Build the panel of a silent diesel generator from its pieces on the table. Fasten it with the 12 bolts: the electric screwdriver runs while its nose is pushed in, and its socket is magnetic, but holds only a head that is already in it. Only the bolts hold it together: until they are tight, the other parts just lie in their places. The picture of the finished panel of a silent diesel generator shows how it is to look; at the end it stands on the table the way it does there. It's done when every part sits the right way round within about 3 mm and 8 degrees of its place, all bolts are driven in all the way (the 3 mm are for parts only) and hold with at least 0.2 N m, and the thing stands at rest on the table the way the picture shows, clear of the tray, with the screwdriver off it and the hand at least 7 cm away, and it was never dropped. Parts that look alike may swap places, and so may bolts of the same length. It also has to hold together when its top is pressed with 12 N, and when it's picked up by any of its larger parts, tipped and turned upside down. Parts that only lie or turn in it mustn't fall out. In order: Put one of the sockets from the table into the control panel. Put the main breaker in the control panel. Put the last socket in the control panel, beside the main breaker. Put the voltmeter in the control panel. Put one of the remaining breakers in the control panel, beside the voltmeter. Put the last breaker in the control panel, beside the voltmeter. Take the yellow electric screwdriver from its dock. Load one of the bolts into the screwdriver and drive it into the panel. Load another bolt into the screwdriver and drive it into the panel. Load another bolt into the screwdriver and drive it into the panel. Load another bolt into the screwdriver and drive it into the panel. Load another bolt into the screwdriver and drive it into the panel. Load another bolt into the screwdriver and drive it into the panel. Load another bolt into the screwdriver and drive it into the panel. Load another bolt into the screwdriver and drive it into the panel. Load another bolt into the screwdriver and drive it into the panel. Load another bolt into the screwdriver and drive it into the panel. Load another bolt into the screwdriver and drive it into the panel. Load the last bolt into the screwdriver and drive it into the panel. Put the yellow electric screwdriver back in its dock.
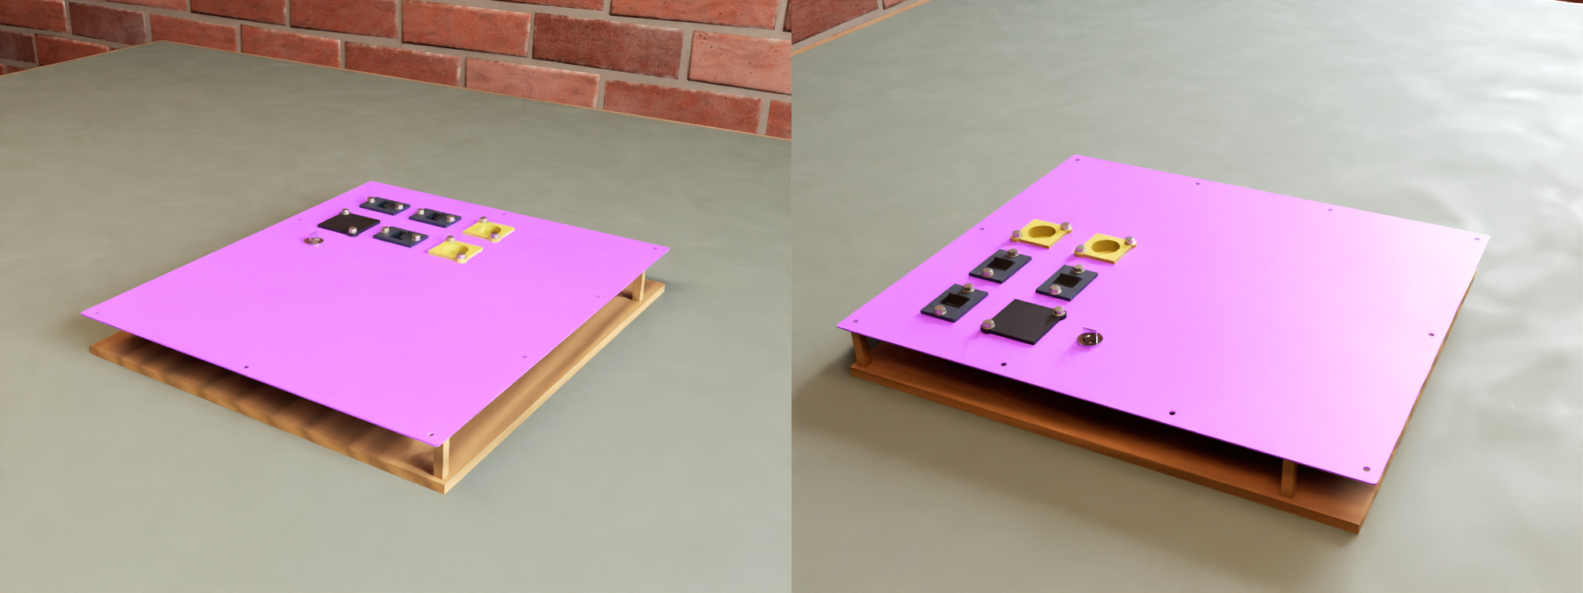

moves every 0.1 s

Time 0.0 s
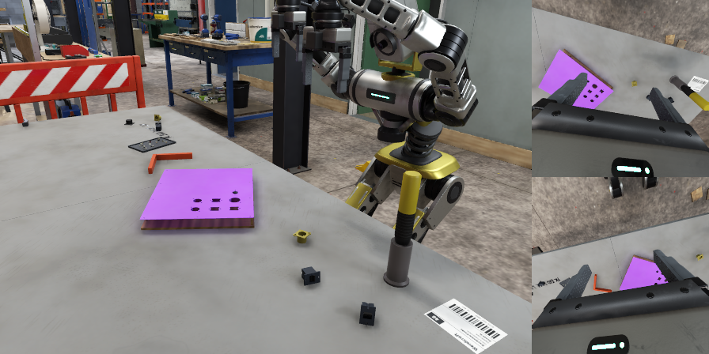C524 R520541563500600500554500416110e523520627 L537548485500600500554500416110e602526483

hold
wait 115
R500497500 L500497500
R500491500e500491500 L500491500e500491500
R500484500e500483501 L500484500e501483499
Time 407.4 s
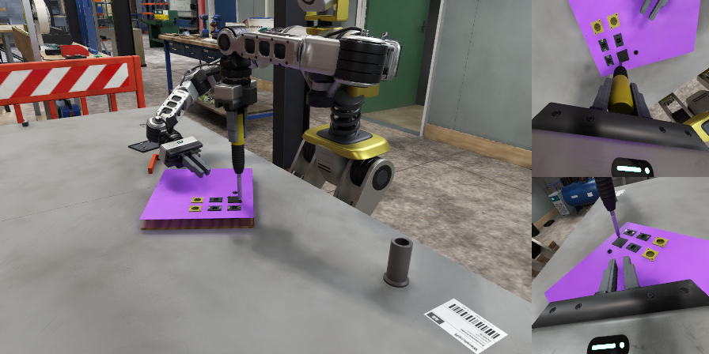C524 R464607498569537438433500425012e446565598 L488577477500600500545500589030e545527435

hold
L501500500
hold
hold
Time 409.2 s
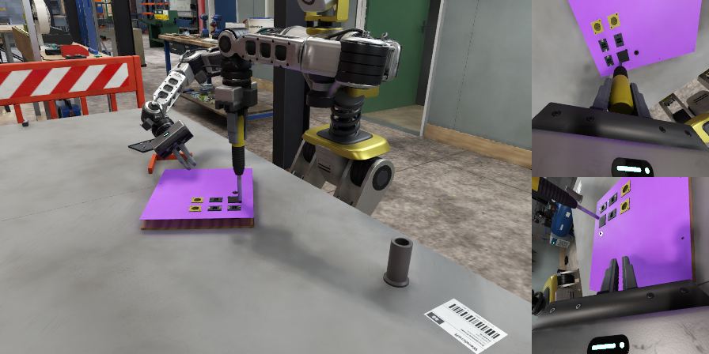C524 R451609517559556442423561481008e442550611 L488578477500600500545500589030e546528434

R475503534532528484500
R475503534531529485500
R476503534529530485500
R475502534528532485500
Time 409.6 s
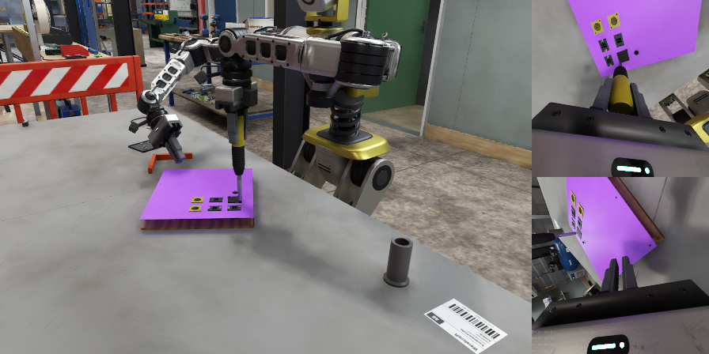C524 R441610531549569447444572541008e443541619 L488578477500600500545500589030e546528434

R475502534527533486500e503479513
R475502533526534487500
R476502532525536488500
R476502533524537489500e506490515
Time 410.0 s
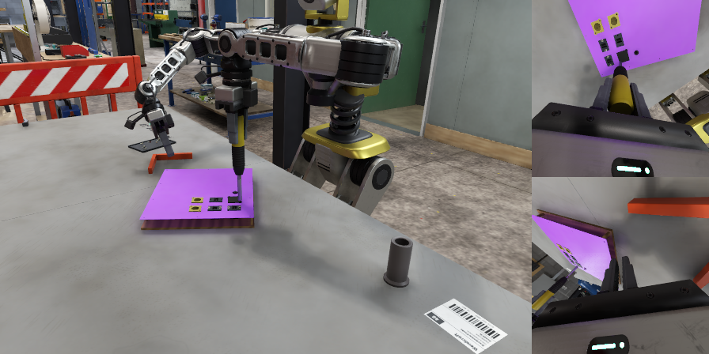C524 R430611546538579453490554583008e444534625 L488578477500600500545500589030e546527434

R476501534523538489500
R476502535521539490500e508498516
R476502534520539491500e508502517 Le500501500
R476502534518540492500
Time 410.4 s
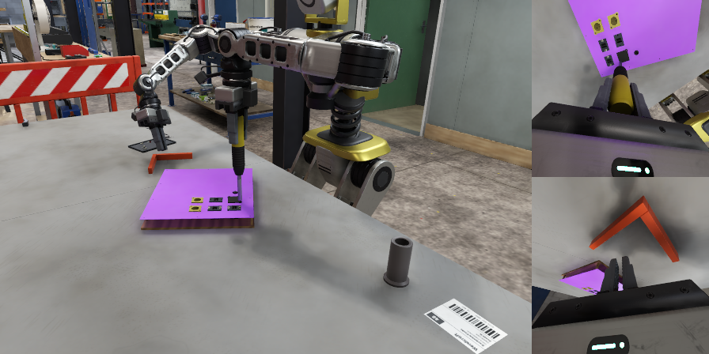C524 R421612559528587460539528588008e448533632 L488578477500600500545500589030e546528434

R475501534517542493500
R474503534516542494500e507501511
R474502533514542495500 Le500500500
R475502534513543496500e506502510
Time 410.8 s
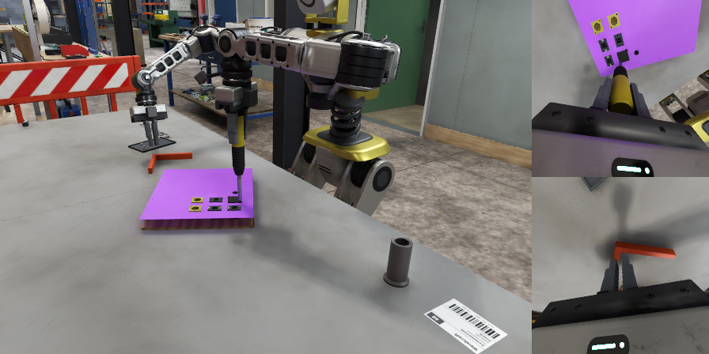C524 R410613575513594470589502545008e450532637 L488578477500600500545500589030e546528434

R474499534511544497500
R475502536510545497500
R474499534508545499500
R477502533507542500500
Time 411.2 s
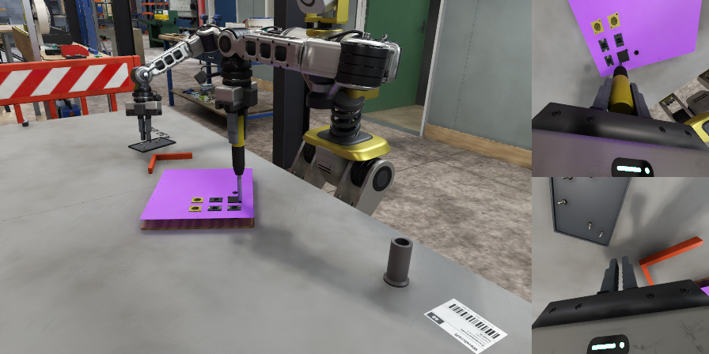C524 R399613590500598480598496482008e453532640 L488578477500600500545500589030e546528434

R479506531505538501500
R483510524503530502500
R488513516502521502500
R494513508501511501500
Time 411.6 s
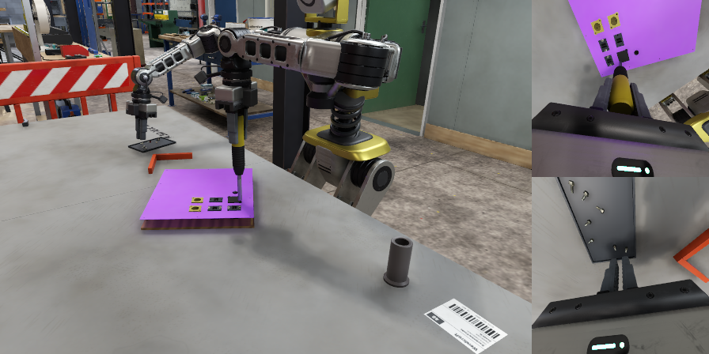C524 R391617600491599487580500440008e453533641 L488578477500600500545500589030e546528434

R497511503e498507498
R499506500 Le500497500
R500502499500500500500e500503500
Le500497500
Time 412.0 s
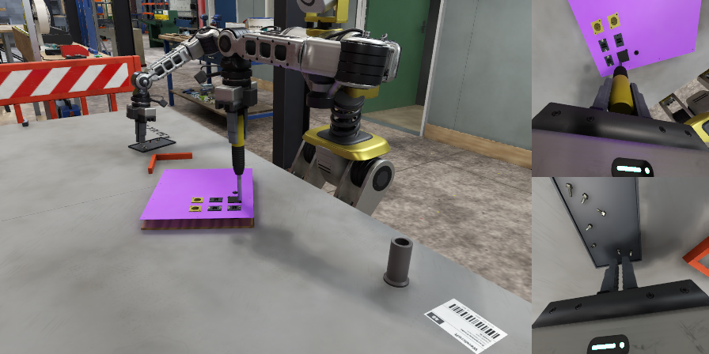C524 R391619601490599487578500438008e453534640 L488578477500600500545500589030e546528434

Re501503501
hold
hold
hold
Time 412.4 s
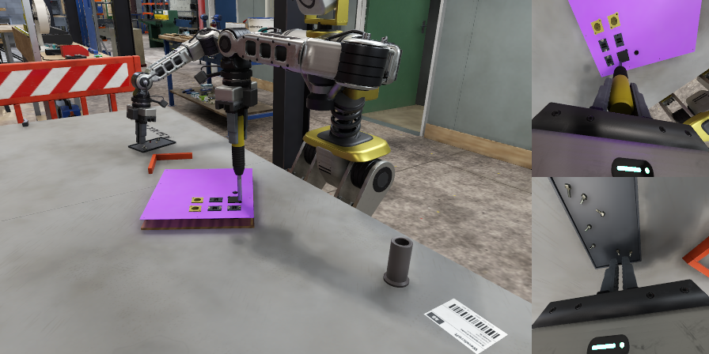C524 R391620601490599488578500438008e453535640 L488578477500600500546500589030e546528435

hold
hold
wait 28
R500502501 L500501500
R500504501500501500500 L500502500
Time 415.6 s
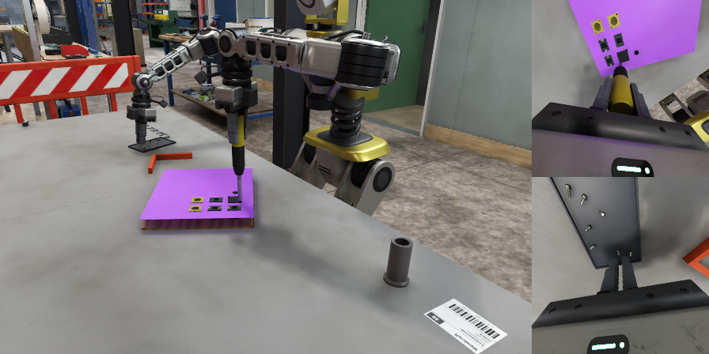C524 R391620601490599488578500438008e453535640 L488578477500600500545500589030e546528435

R500507500 L500504500
R500509500500501500500e499506498 L500505500
R499509500500501500500 L500505501
R499508500500501500500
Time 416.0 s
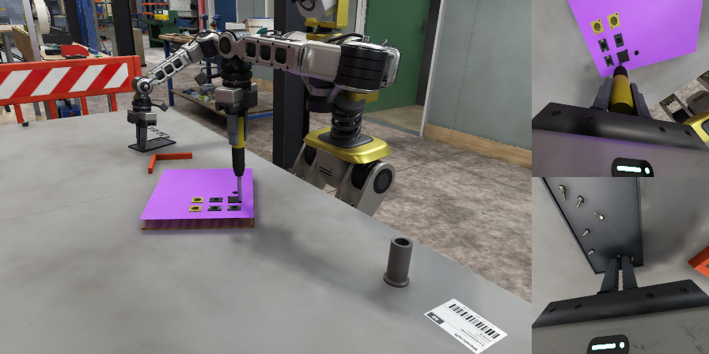C524 R391624601490599488577500436008e452537640 L488579477500600499545501589030e546530435

R500506500500501500500
R500504500 L501505500
hold
R499502499500500500492
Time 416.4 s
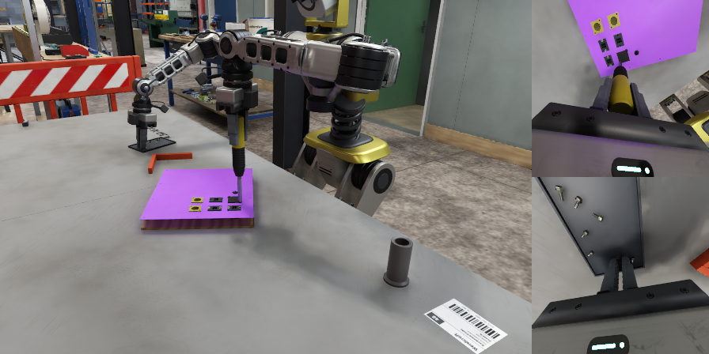C524 R391625601490599488577500436008e452537639 L488579477499600499545501589030e546530435

hold
R500502500
L500505501
hold
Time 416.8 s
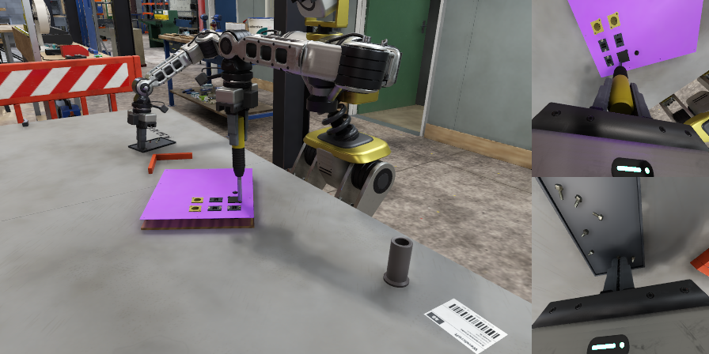C524 R391625601490599488577500436002e452537639 L488579477499600499545501589030e546530435

R501498500
R501492499 L500504500
R501483498500498500500
R504476496500495500500
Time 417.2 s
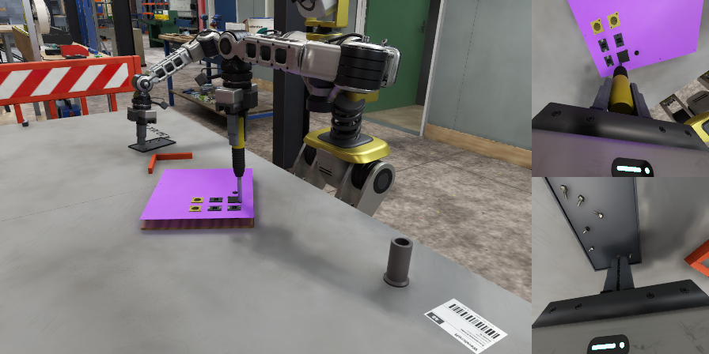C524 R391620601490599488578500437002e453536640 L488579477500600499545501589030e546530435

R509475490498487499500
R516479482497478499500
R523488473495467499500 L500504499
R528495467493460500500
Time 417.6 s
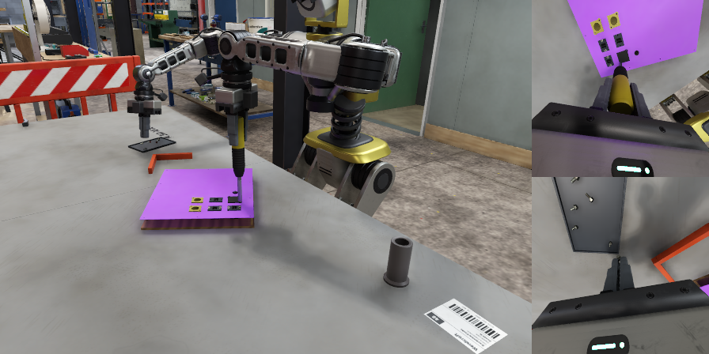C524 R397612593495598481593497463002e455535643 L488579477500600499546501589030e546530435

R531500464492456502500
R531500463490456503500 L501504500
R532499463488456504500 Le500499499
R532499463487456506500e497500496 L500505500
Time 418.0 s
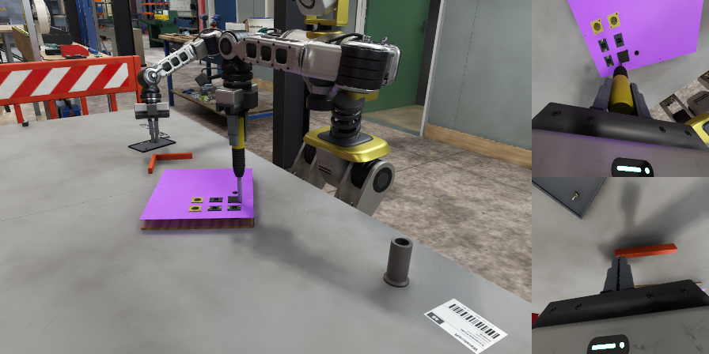C524 R412612576509594467594503535002e455535643 L488579477499600500545501589030e546530434

R532499464485457508500 Le500500500
R532500466484458509500
R531497465483458510500
R533498464482459511500 L501504500
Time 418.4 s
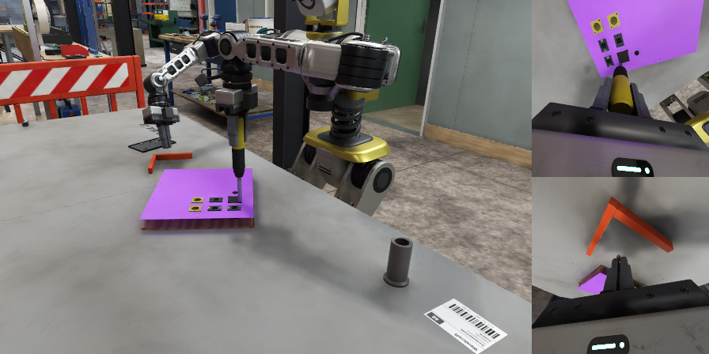C524 R426612561521587455555528579002e453537641 L488579477500600500545501589030e546529434

R532498464480460512500
R532497465479462514500 L500504500
R532497466478463515500
R532497467476464516500
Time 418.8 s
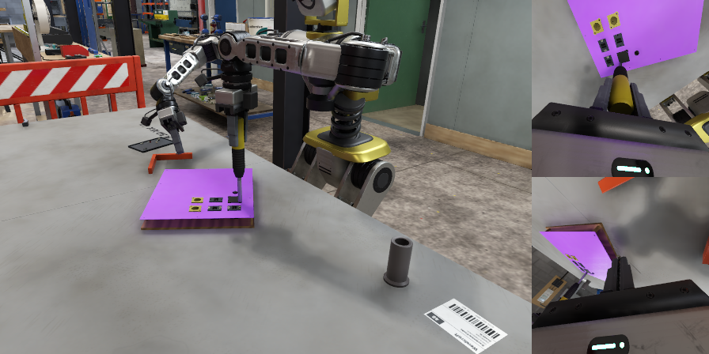C524 R439610546533577445499559581002e451541637 L488579477500600500545500589030e546529435

R531498466475465517500
R531499465474466518500 L500505500
R531499465473468520500
R531498465472469520500
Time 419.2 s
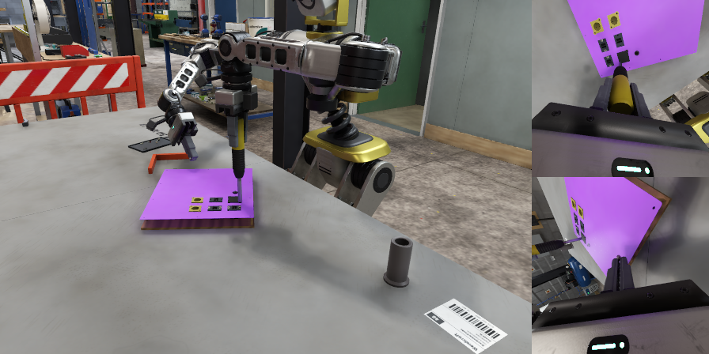C524 R451610533541566437453575547002e448547632 L488580477500600500545500589030e546529434

R531497466471471521500
R530498466470473521500
R531499466468474522500e499525480
R532499465468476523500
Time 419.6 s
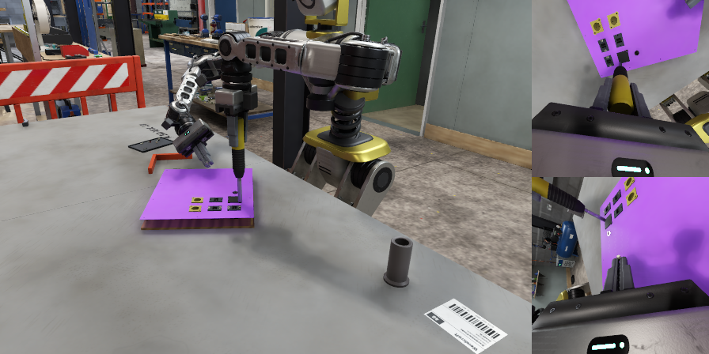C524 R466609517552549430421559482002e447557624 L488580477500600500545500589030e546529434

R529498468470479522500
R525498473473483520500
R518499481479488515500
R512499488486493509500
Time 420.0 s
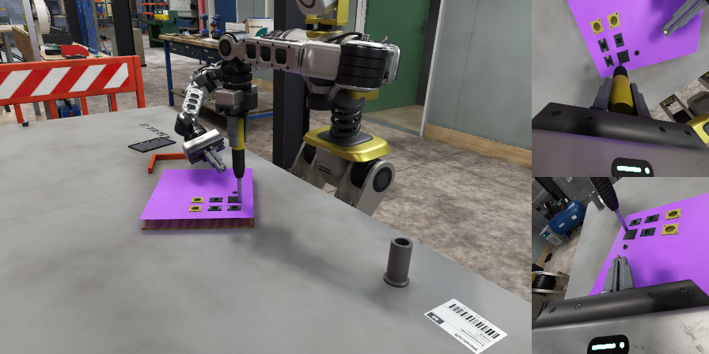C524 R476608506557537427418525449002e449568616 L488580477500600500545500589030e546529434

R505499494493497505500
R501500497
hold
hold
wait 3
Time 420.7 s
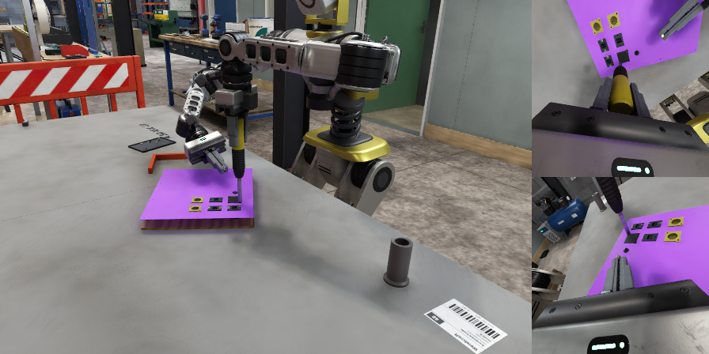C524 R476608505557536426418521447002e449570615 L488580477500600500545500589030e546529434

R500500500
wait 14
L500503500
L500500500
L500497500
L500494500
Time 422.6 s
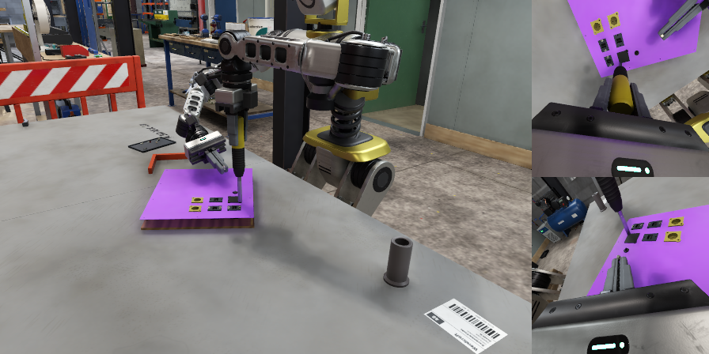C524 R476608505557536426418521447002e449570615 L488579477500600500545500589030e546529434

L500491500
L500488501
L499488503
L497486508
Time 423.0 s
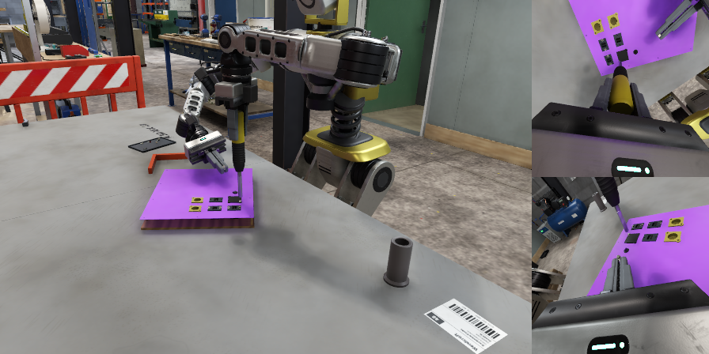C524 R476608505557536426418521447002e449570615 L488575478500600500546500589030e545527435

L495482515
L491479526
L487478535
L485479541
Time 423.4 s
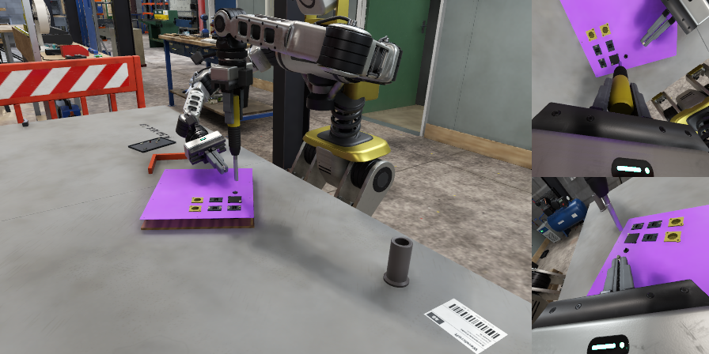C524 R476608505557536426418521447002e449570615 L484567488500600500545500589030e537522440

L485481541
L487487534
L490493525
L494498515
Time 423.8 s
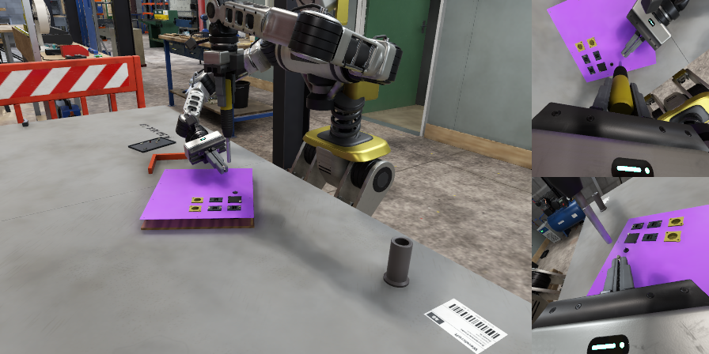C524 R476608505557536426418521447002e449570615 L479562501500600500546500589030e526518449

L497500507
L499500502
hold
hold
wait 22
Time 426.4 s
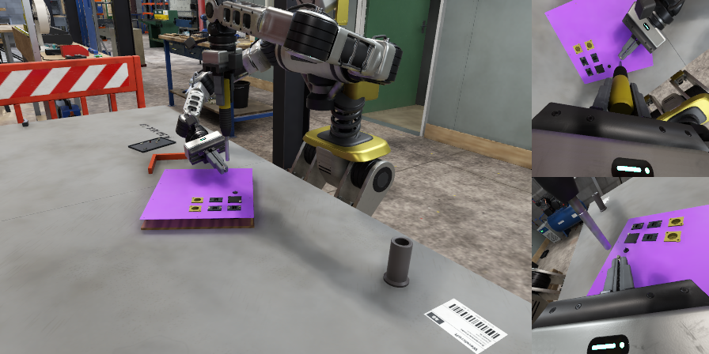C524 R476608505557536426418521447002e449570615 L478562504500600500545500589030e525518450

L498501501
L495504501
L493507501
L494506502
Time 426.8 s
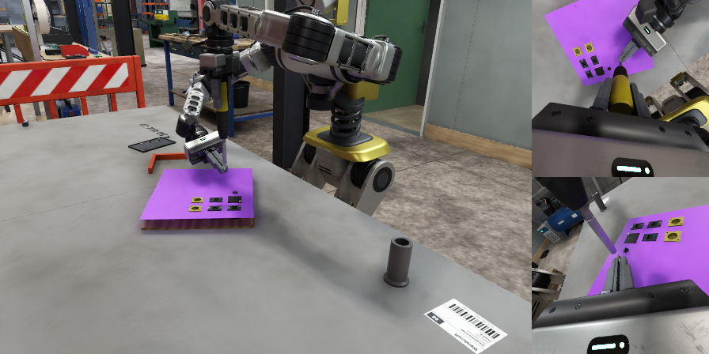C524 R476608505557536426418521447002e449570615 L476564504500600500545500589030e524519451

L497505502
L499504501
L500503500
L500502500
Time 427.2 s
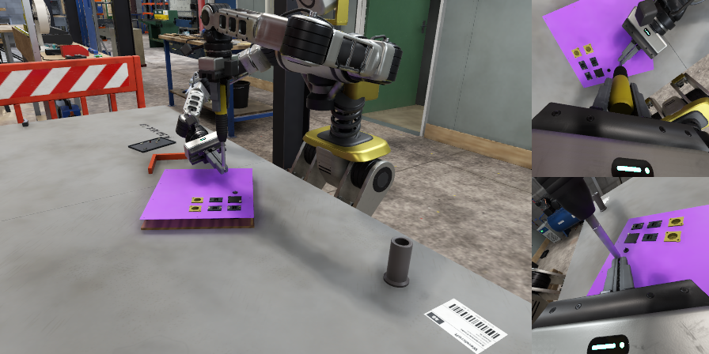C524 R476608505557536426418521447002e449570615 L476566505500600500546500589030e523520451

L500502500
L499501500
R500499500
L499500500
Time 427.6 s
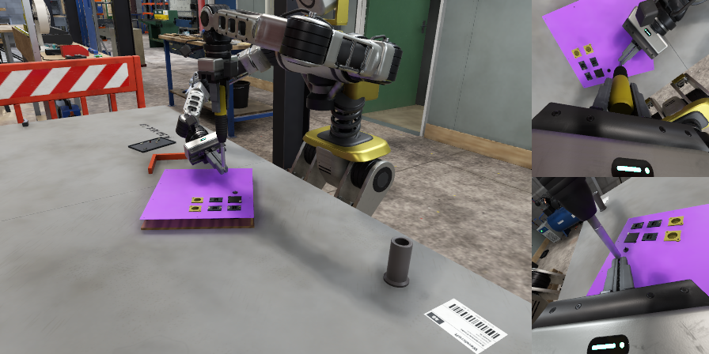C524 R476608505557537426418521447002e449570615 L475566505500600500546500589030e523520451

R500499500498499503500 L499500500
R499499499497499508500
R499499499496500512500
R499499499496500514500
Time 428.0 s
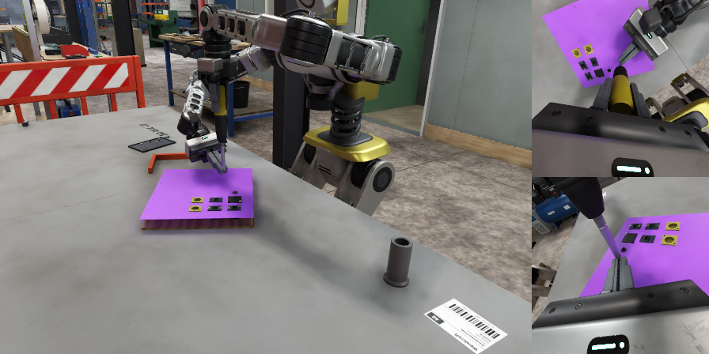C524 R476608505553540425416510446002e449568616 L475566505501600500546500589030e522520451

R499498500496500511500
L501500501
R500499500499500501500 L501500500501489501500
L500500500500468500500
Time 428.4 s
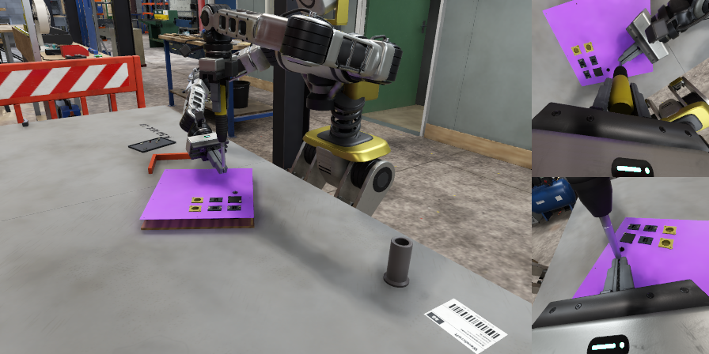C524 R476608505549543424416500446002e448567617 L475566505500600500535500594030e523520451

L500500500500453500500
L500500500500449500500e503490500
L500500499501448501500
L500500499501447500500
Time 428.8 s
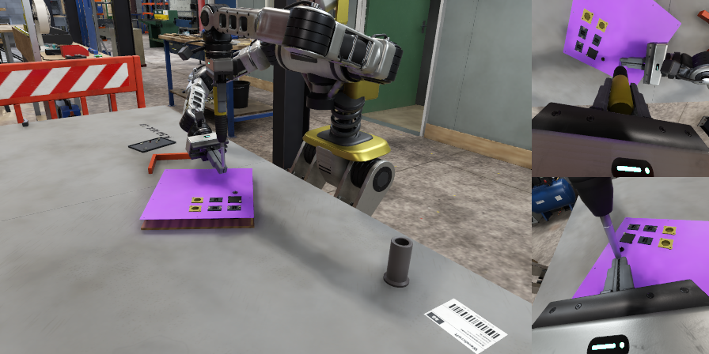C524 R476608505549543424416500446001e448566617 L475566504500600500461500592030e524516451

R500499500 L500500500500470500500
L500500501500511500500
L500500502501542500500
L500501501501552500500
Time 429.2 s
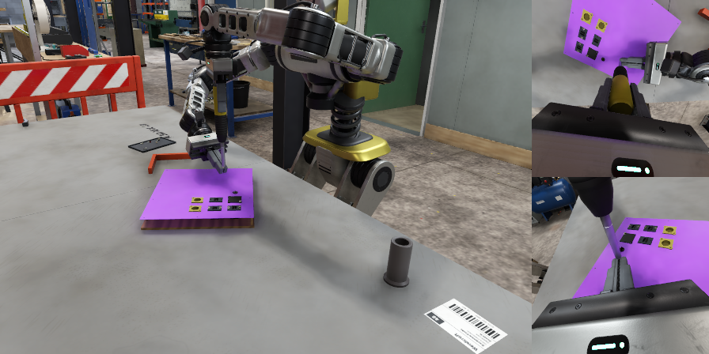C524 R476608505549543424416500446002e448566617 L475566505500600500472500596030e524516451

L500500501501552500500
L501500501501552500500
L501500501500541500500
L500500501501521500500
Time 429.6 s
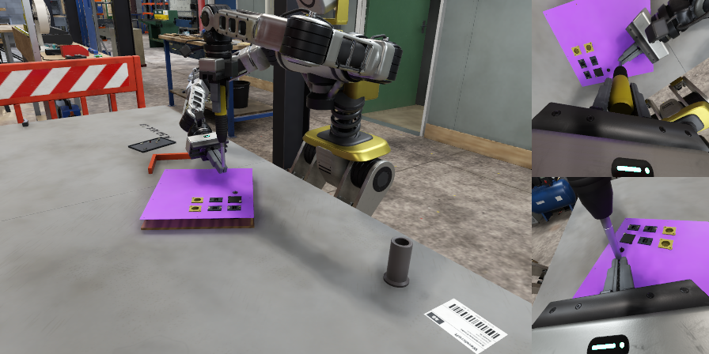C524 R476608505549543424416500446002e448566617 L475566505500600499544501590030e523520451

hold
hold
hold
hold
R500500500500500500514
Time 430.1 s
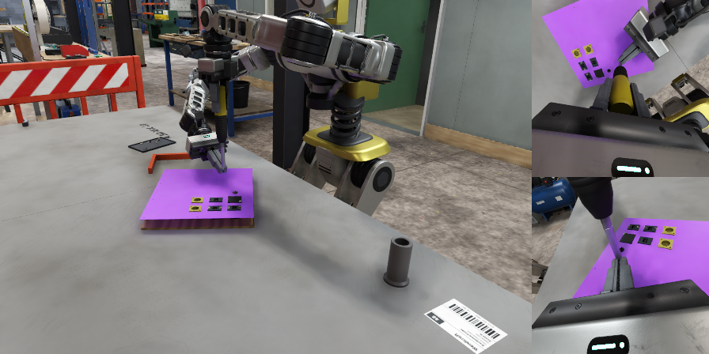C524 R475608505549543424416500446002e448566617 L475566505500600500546500589030e523520451

R500500500500500500510
hold
hold
hold
L501497500
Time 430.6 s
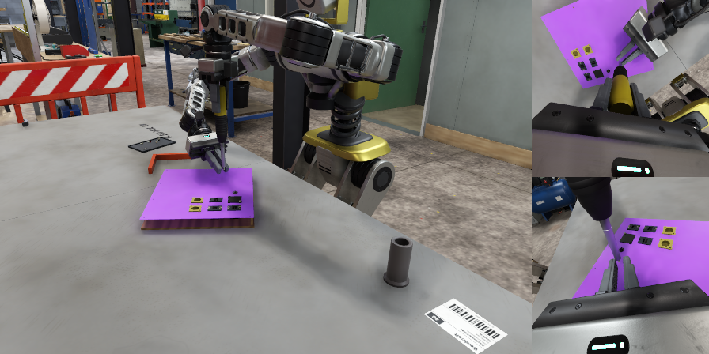C524 R475608505549543424416500446012e448566617 L475567505500600501546499589030e523520451

L501494500
L500491500
L499489499
L501492497
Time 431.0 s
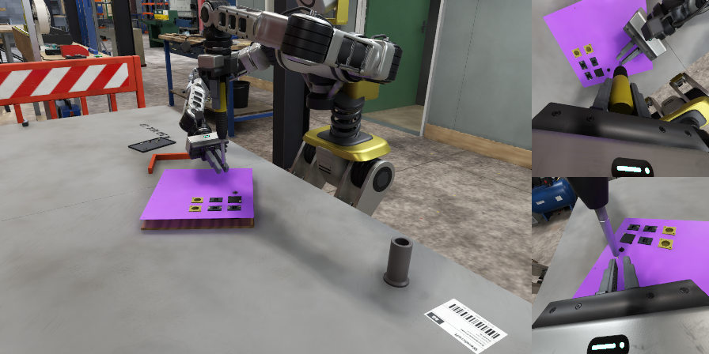C524 R475608505549543424416500446012e448566617 L475564505500600501546500589030e523519451

L503499493
L505506483
L506511472
L508514466
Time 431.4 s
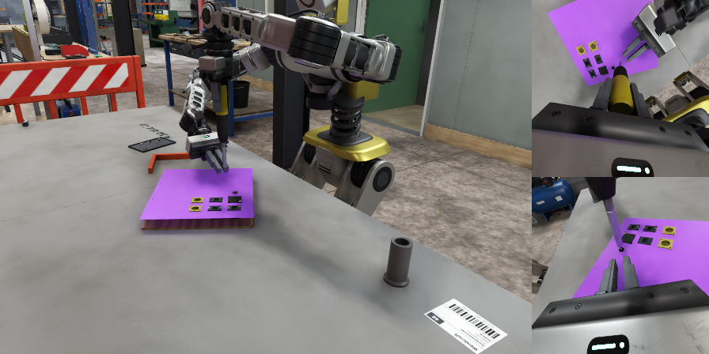C524 R475608505549543424416500446012e448566617 L477566498500600501546500589030e527521447

L510517465
L509517470
L506515477e516506489
L503511487
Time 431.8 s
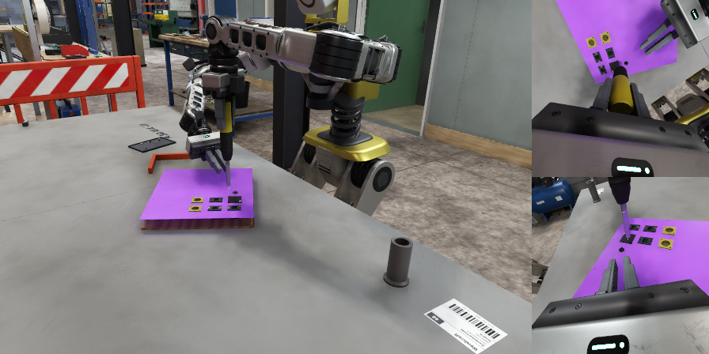C524 R475608505549543424416500446012e448566617 L480572486500600501545499589030e536525440

L501507495
L500504499
L500501500
hold
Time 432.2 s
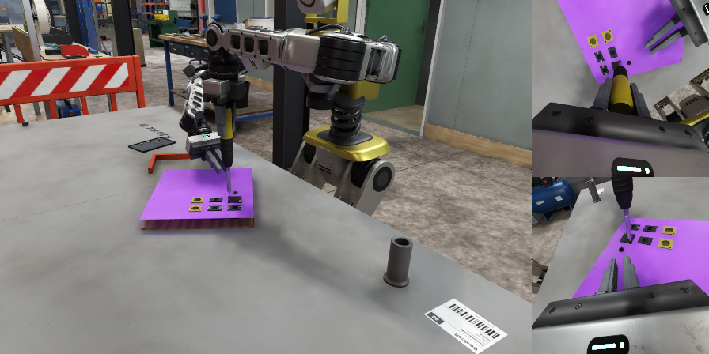C524 R475608505549543424416500446012e448566617 L481575484500600501546500589030e537526439

hold
hold
hold
hold
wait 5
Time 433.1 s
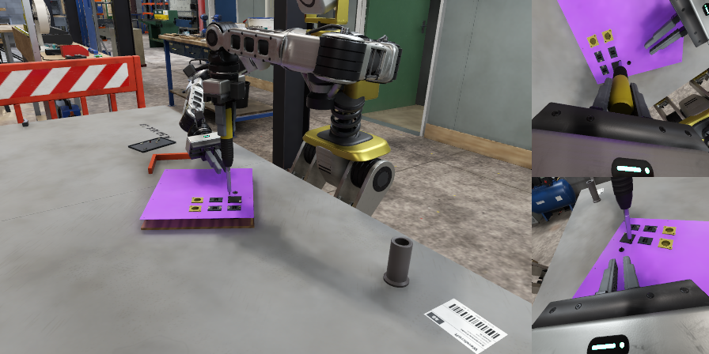C524 R475608505549543424416500446012e448566617 L481575484500600501546500589030e537526439

hold
hold
hold
hold
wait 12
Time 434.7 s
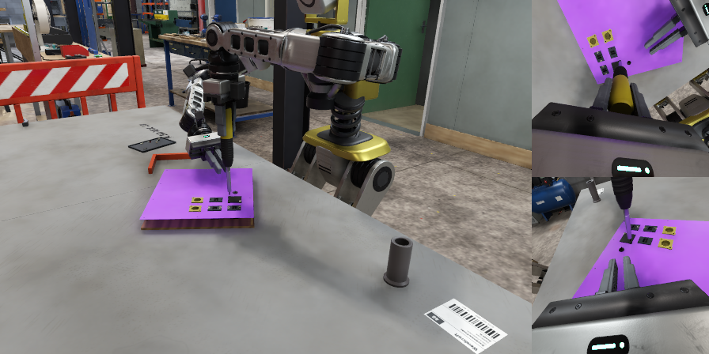C524 R475608505549543424416500446012e448566617 L481575484500600501546500589030e537526439

R499500501501501499497
R496501504504503497507 L500500500
R491501509509506492500 L500501499
R485501517516511486500 L500502499
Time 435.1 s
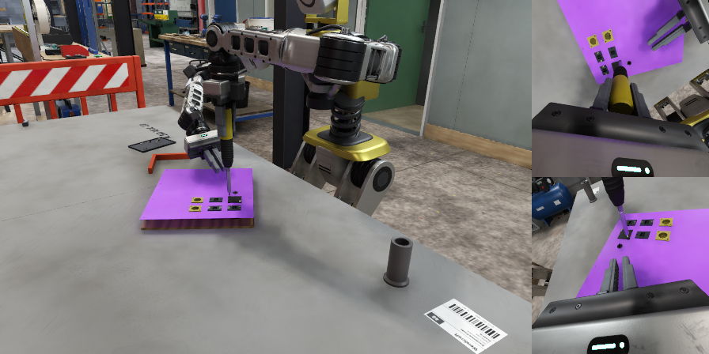C524 R473608508548546425413512452009e448564618 L481576484500600501546500589030e537526439

R479502524522517481500
R475502529526522477500 L501501500
R472502531527525475500 L501501500
R470503532527527475500 L500501501
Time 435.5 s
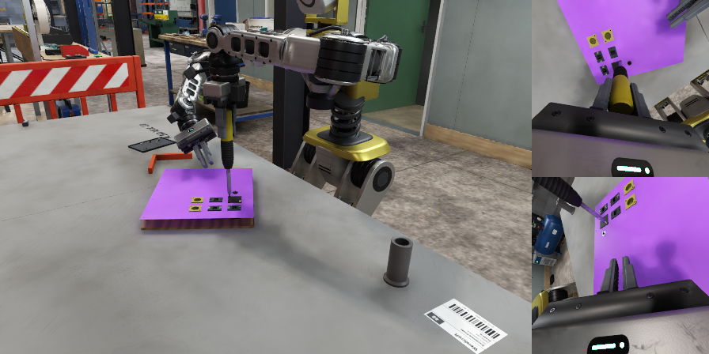C524 R462609520541558430415553494009e447554625 L481577484500600501546500589030e537527439

R470503532527528476500 L499501501
R470503533526530477500
R470502533525532478500
R471502533524533478500e504480513 L501499501
